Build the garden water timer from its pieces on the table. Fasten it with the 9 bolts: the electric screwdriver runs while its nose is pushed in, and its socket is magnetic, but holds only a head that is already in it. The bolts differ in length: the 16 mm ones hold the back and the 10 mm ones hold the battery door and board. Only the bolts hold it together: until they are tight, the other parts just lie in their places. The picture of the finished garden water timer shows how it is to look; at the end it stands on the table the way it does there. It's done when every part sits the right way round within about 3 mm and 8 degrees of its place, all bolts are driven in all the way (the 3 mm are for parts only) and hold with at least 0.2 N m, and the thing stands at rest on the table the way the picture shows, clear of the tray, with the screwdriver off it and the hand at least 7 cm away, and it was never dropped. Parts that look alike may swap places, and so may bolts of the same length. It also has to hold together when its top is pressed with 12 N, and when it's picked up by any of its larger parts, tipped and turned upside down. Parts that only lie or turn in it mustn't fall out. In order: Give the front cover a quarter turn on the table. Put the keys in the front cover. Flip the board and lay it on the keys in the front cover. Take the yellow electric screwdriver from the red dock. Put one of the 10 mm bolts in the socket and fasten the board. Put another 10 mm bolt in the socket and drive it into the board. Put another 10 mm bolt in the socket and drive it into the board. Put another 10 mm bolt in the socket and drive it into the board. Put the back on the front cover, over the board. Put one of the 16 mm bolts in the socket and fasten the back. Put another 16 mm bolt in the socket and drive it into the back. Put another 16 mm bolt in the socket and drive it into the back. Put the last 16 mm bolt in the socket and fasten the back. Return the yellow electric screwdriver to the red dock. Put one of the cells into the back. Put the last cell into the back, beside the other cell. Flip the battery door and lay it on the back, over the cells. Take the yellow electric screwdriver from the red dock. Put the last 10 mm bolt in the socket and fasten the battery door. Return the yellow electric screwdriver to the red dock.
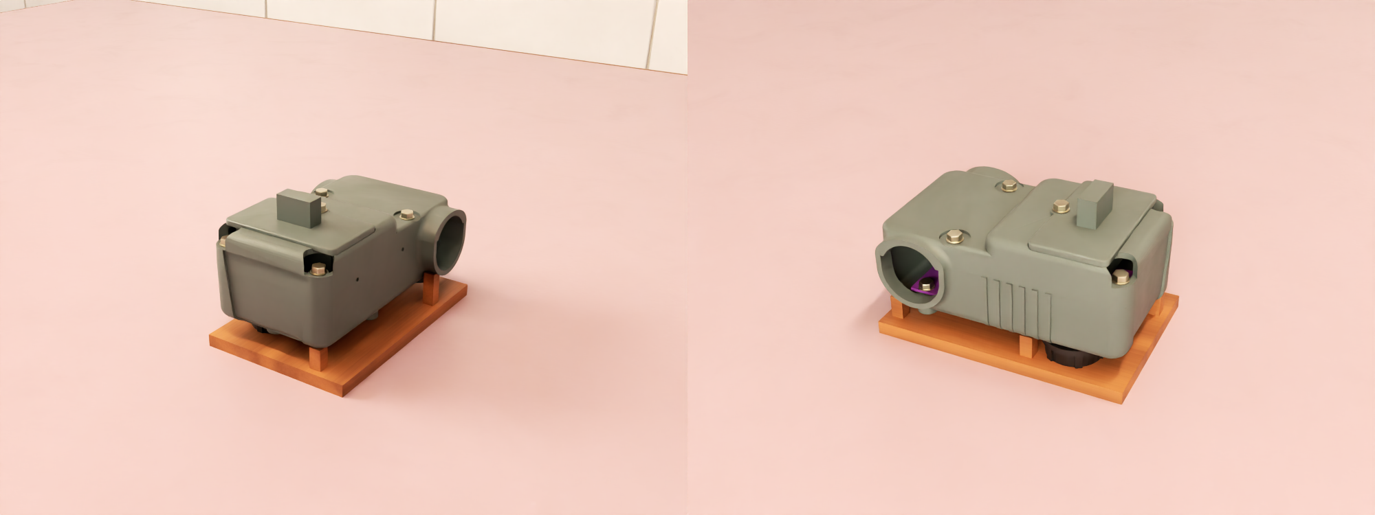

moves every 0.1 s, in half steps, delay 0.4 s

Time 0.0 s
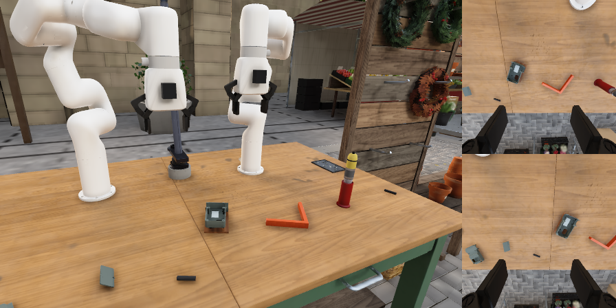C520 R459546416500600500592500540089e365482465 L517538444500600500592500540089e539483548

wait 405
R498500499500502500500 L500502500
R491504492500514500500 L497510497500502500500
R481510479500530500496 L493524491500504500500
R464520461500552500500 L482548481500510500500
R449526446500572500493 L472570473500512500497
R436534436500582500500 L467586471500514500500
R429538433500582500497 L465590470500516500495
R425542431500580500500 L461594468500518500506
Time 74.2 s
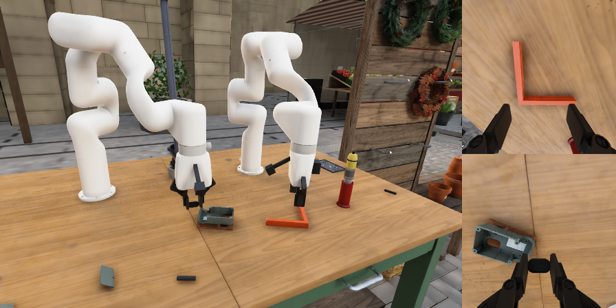C520 R478601418500600501404500473033e398484457 L557602430500600500508500600080e529483513

R518502510
R507500503500504500500
hold
R500500500
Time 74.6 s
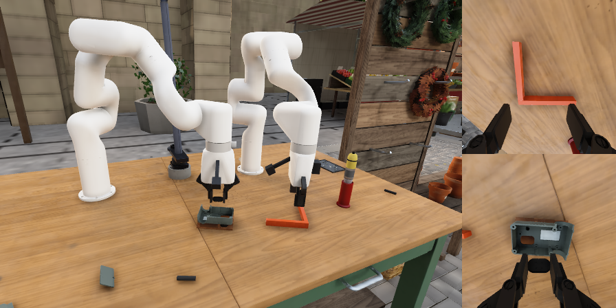C520 R494602428500600500400500503033e408488458 L557602430500600500508500600080e529483513

hold
hold
hold
hold
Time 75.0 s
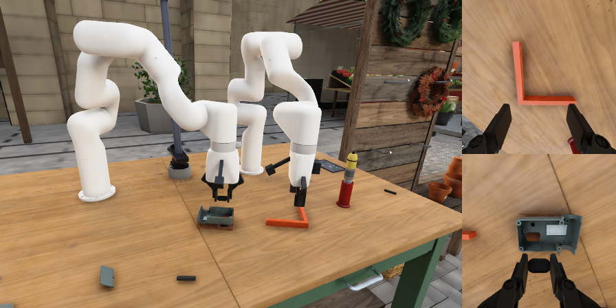C520 R497602429500600500400500508033e410489459 L557602430500600500508500600080e529483513

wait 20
R500502496
R497510486
R497520477
R496528472
R498530475
R498530484
R498528495
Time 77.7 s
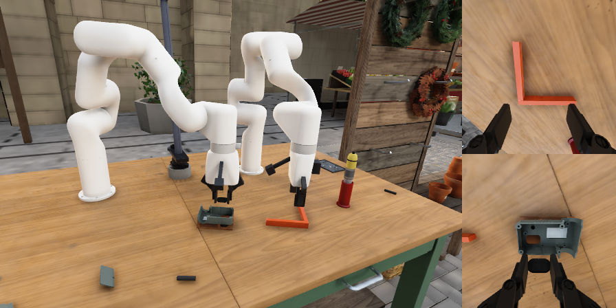C520 R497604427500600500400500508033e410489458 L557602430500600500508500600080e529483513

R501520503
R499516502
R499512502
R499508502
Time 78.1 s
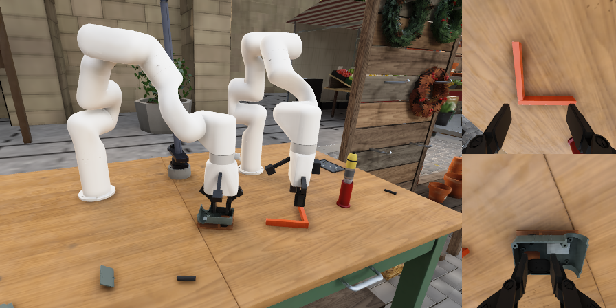C520 R496610423500600500400500508033e414491456 L557602430500600500508500600080e529483513

hold
R500502500500500500514
R500502500500500500505
hold
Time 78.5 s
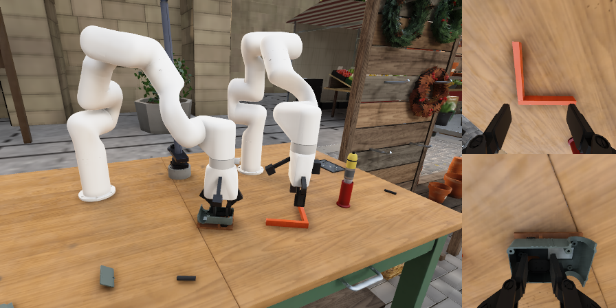C520 R496613423500600500400500508033e416492456 L557602430500600500508500600080e529483513

hold
hold
hold
R500496500
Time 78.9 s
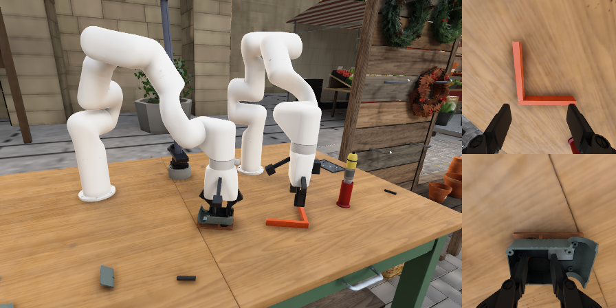C520 R496614423500600500400500508038e416492456 L557602430500600500508500600080e529483513

R500490500
R498486499
R496488498
R491492496500500500485
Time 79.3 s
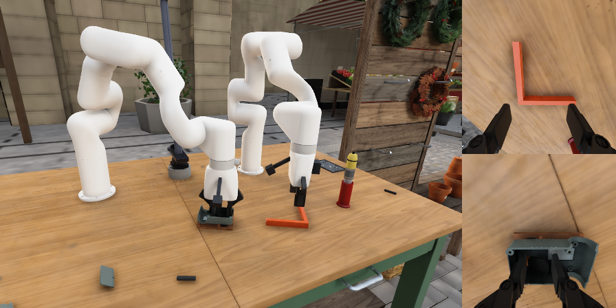C520 R496613423500600500400500508038e416492456 L557602430500600500508500600080e529483513

R484496497
R477500499500500500470
R476500501
R476500501
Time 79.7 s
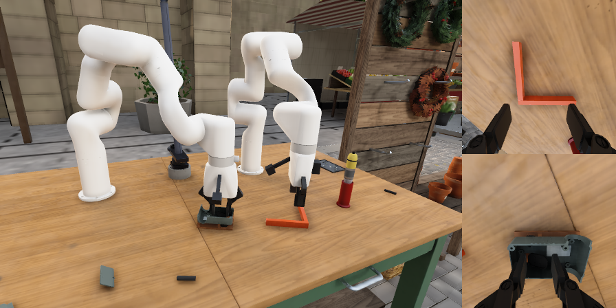C520 R495611423500600500400500508038e414492456 L557602430500600500508500600080e529483513

R476500501
R480500500
hold
hold
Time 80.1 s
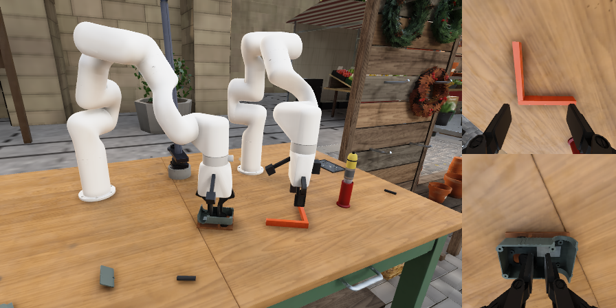C520 R491611423500600500400500508012e412490456 L557602430500600500508500600080e529483513

R500500500500500500494
R500500500
hold
hold
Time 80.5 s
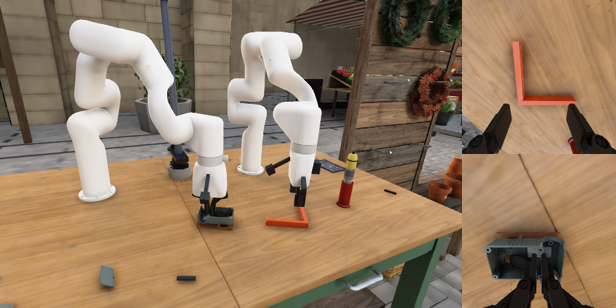C520 R488611423500600500400500508006e409489457 L557602430500600500508500600080e529483513

hold
hold
hold
hold
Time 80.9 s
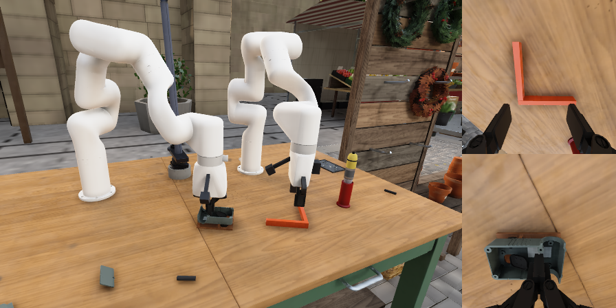C520 R488611423500600500400500508000e409489457 L557602430500600500508500600080e529483513

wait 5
R500502500
R501510498
R503514499
R504514500
R509508499
R509504499
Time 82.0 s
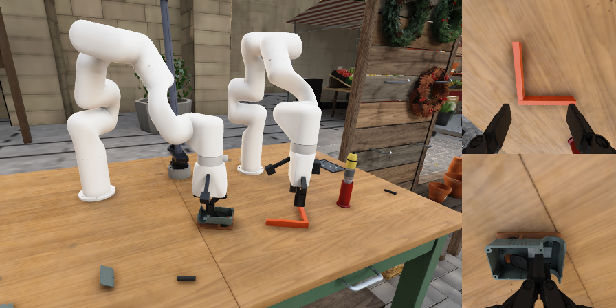C520 R488611423500600500400500508000e409489457 L557602430500600500508500600080e529483513

R511500500
R511500500
R509500499
R511494500
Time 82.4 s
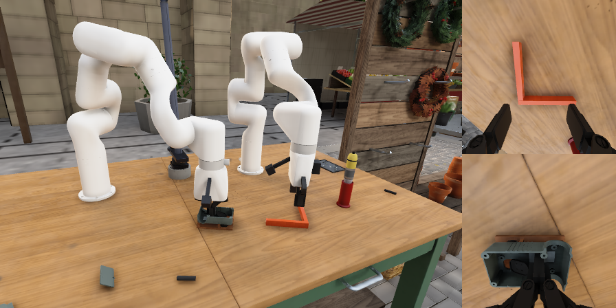C520 R489614423500600500400500508000e411490456 L557602430500600500508500600080e529483513

R509492504
R512492507
R514496508
R514500508
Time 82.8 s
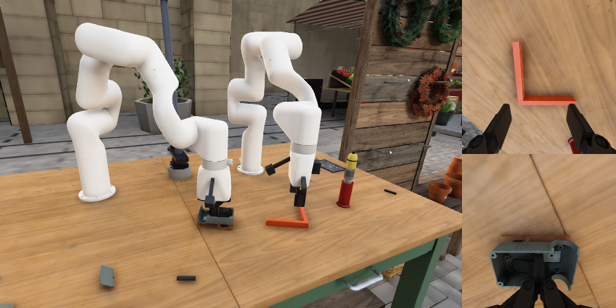C520 R491613423500600500400500508000e413491456 L557602430500600500508500600080e529483513

R508506506
R506506502
R504506500
R509504499
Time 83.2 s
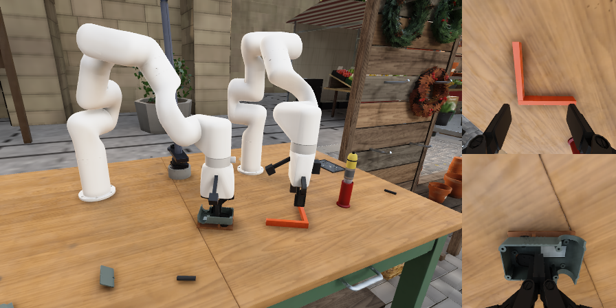C520 R494612424500600500400500508000e413491456 L557602430500600500508500600080e529483513

R509504499
R509504499
R510504498
R510504498
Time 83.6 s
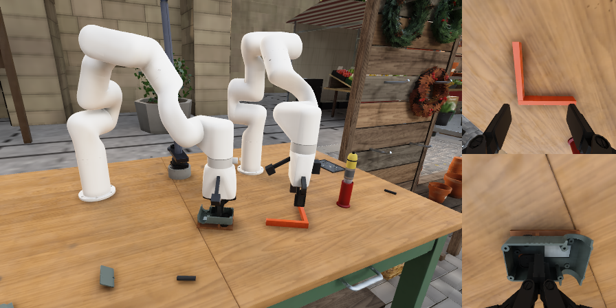C520 R495613424500600500400500508000e415492456 L557602430500600500508500600080e529483513

R510504498500500500500
R509500499
R509494499
R502490501
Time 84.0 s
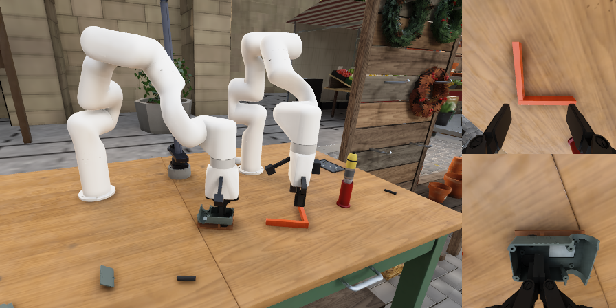C520 R497613424500600500400500508000e416492456 L557602430500600500508500600080e529483513

R500482500
R496474498
R492468503
R489464515
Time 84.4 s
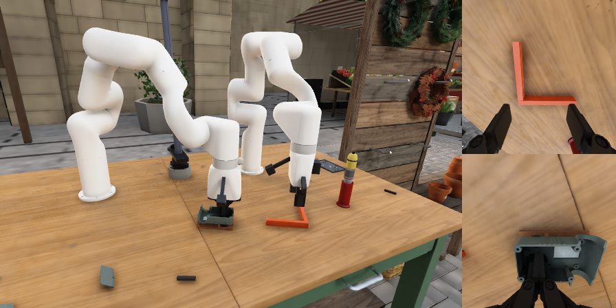C520 R498613424500600500400500508000e417493455 L557602430500600500508500600080e529483513

R492464525
R494474525
R497484518
R498492510
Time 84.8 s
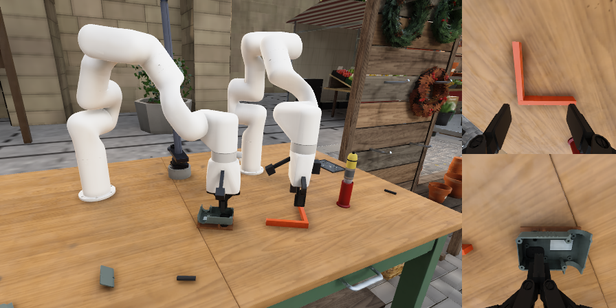C520 R497607424500600500400500508000e414491456 L557602430500600500508500600080e529483513

hold
hold
hold
hold
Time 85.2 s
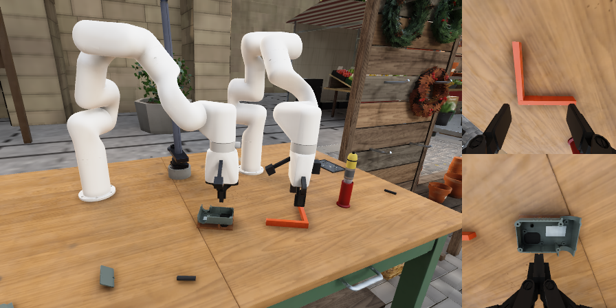C520 R496602429500600500400500508000e409488458 L557602430500600500508500600080e529483513

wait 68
R496498498
R483496493500502500500
R466492483500504500514
R441490471500508500506
R422486465501512498507
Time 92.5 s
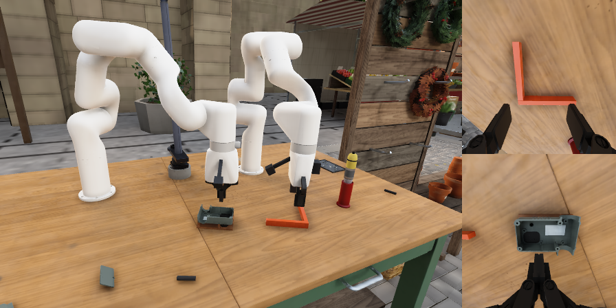C520 R496602429500600500400500508000e409488458 L557602430500600500508500600080e529483513

R407488458501516498500
R407490458503518499500
R402492459502520501500
R400492460500522500504
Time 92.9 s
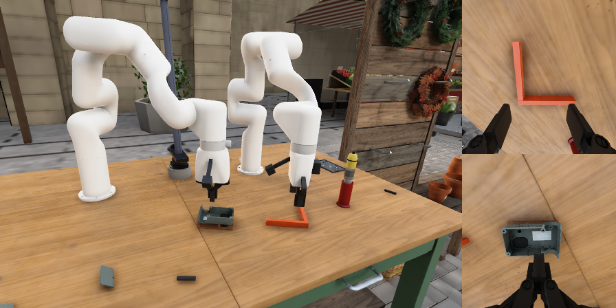C520 R487600425500600500401500512003e404486458 L557602430500600500508500600080e529483513

R398492463500524500500
R395492462502528501500
R396494463502532501500
R398496463502534501503
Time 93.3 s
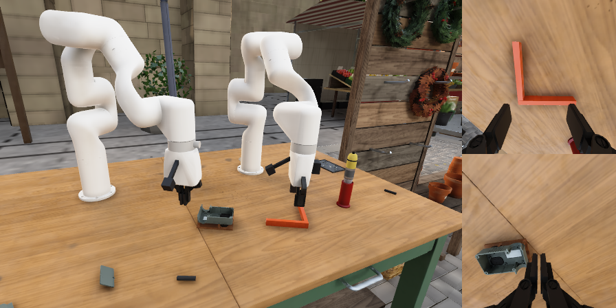C520 R466598416501600501403501526005e389482460 L557602430500600500508500600080e529483513

R398496463501534503500e441504521
R397494465501536503500
R395498466500538500500
R395502466500540500500
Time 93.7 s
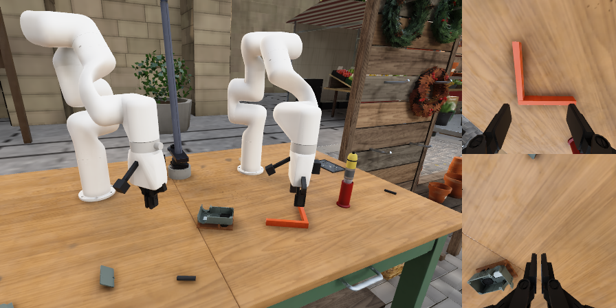C520 R444597407502600501411501547008e375481463 L557602430500600500508500600080e529483513

R394502464502544501500
R397498465501546503503
R392502467501548503500
R389506470501550503503
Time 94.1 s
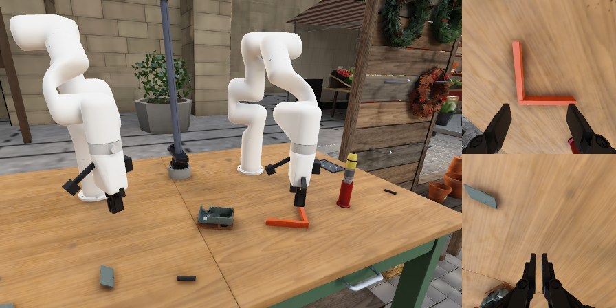C520 R422596400503600501427501569008e363482469 L557602430500600500508500600080e529483513

R391506471502552501500e502502512
R395504471502552501500
R391504469501556503500
R396508473501556503500
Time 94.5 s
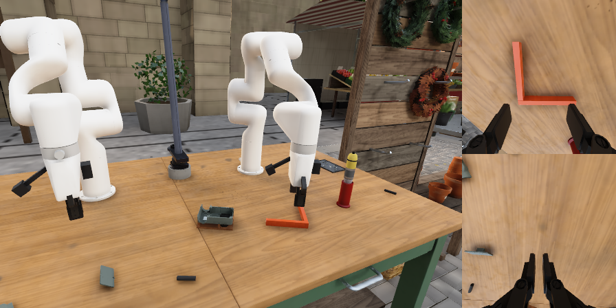C520 R399596392503600502455500590012e360484475 L557602430500600500508500600080e529483513

R392510474501558503500
R395510477501558503503
R394506479501562503500
R395506482501564503504
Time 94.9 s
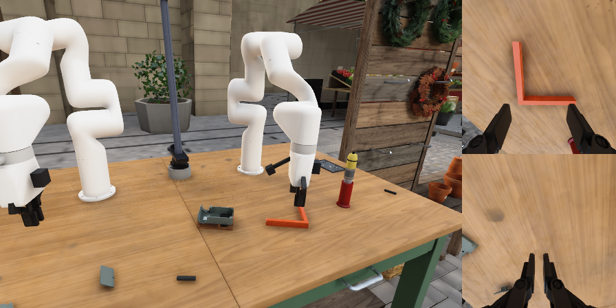C520 R376598386503600502494498600012e361483476 L557602430500600500508500600080e529483513

R390510477499566502500
R393516476502566501500
R401514478502562501500
R415510481501556503500
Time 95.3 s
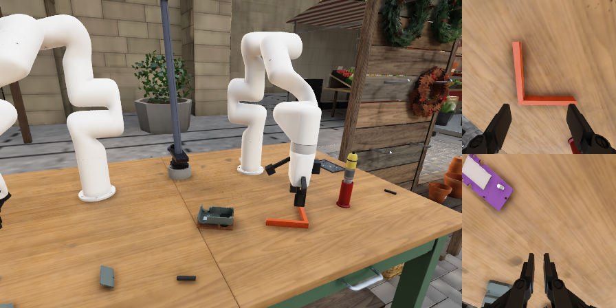C520 R354599381503600502538497592017e366482469 L557602430500600500508500600080e529483513

R437506489499542502500
R466504492499526502504
R484502497
hold
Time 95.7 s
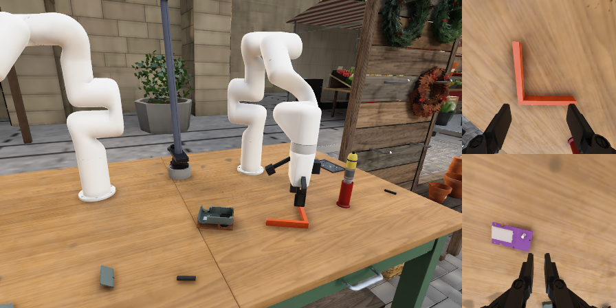C520 R331602376503600502577496564016e372482453 L557602430500600500508500600080e529483513

hold
R502500501500500500497
hold
hold
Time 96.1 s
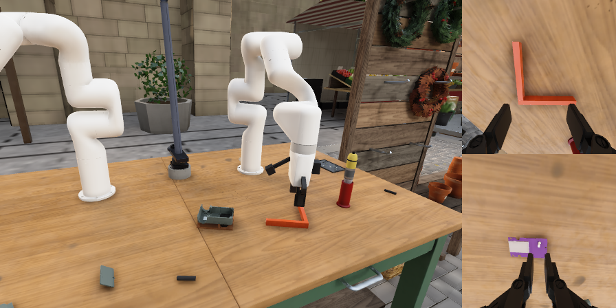C520 R324603375503600501586497550020e374484446 L557602430500600500508500600080e529483513

hold
hold
hold
hold
hold
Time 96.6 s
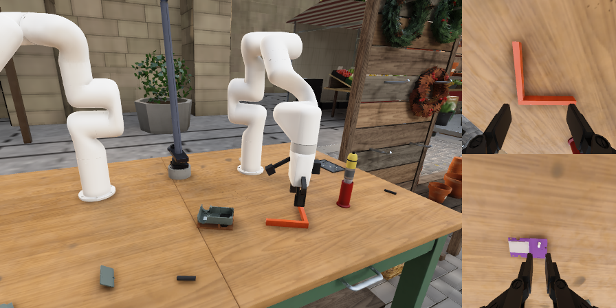C520 R325603375503600501586497550017e374484446 L557602430500600500508500600080e529483513

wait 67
R500506500501500498500
R500518500502500496500
R498532499502500494500e514514456
R498542499502500490500
R500544500502500490500
R499540502
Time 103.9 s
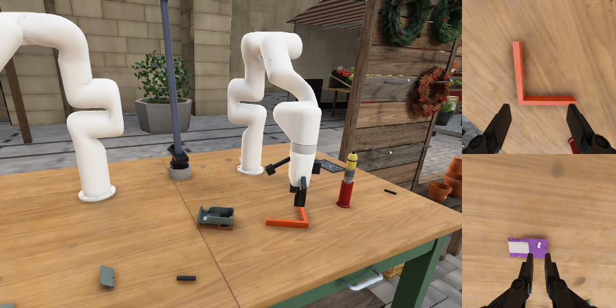C520 R325604375504600502586496551017e374484446 L557602430500600500508500600080e529483513

R504530502
R503522503
R499512502500502500500
R502506501
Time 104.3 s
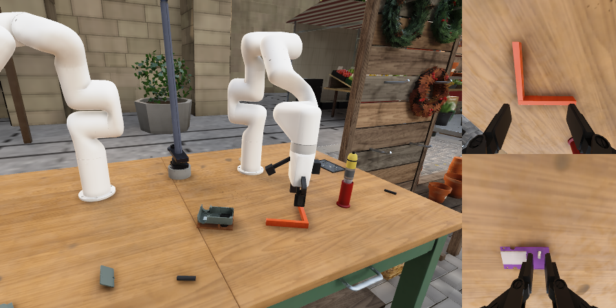C520 R324612375510599503586490550017e376488435 L557602430500600500508500600080e529483513

hold
R500500500500500500482
hold
hold
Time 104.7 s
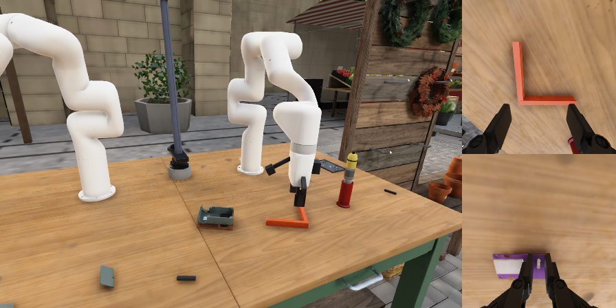C520 R325616375510599504586490550017e376489431 L557602430500600500508500600080e529483513

hold
hold
hold
hold
